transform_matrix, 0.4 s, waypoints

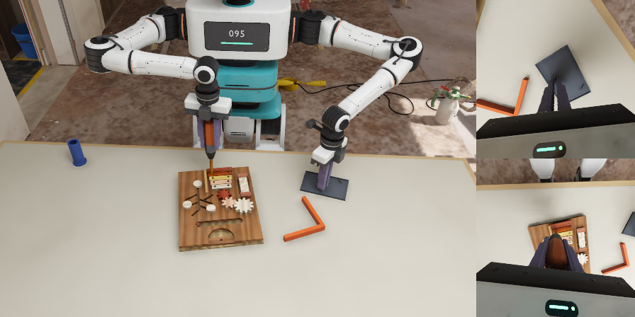R 374 -69 163, 0 0 -100, 17 99 0, 33. L 394 296 31, 0 -1 -100, -79 61 -1, 7. Base. Camera 1364 76 975, -75 -4 -66, -6 100 0
right matrix: -0.985 0.170 -0.004 0.374 0.170 0.985 -0.004 -0.069 0.003 -0.005 -1.000 0.163; gripper: 0.033
left matrix: -0.607 -0.795 0.005 0.394 -0.795 0.607 -0.005 0.296 0.001 -0.007 -1.000 0.031; gripper: 0.007
base: 0.000 0.000 0.000

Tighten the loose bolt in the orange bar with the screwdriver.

right matrix: -0.985 0.171 -0.001 0.374 0.171 0.985 -0.006 -0.069 0.000 -0.006 -1.000 0.161; gripper: 0.023
left matrix: -0.607 -0.795 0.004 0.394 -0.795 0.607 -0.005 0.295 0.001 -0.007 -1.000 0.030; gripper: 0.009
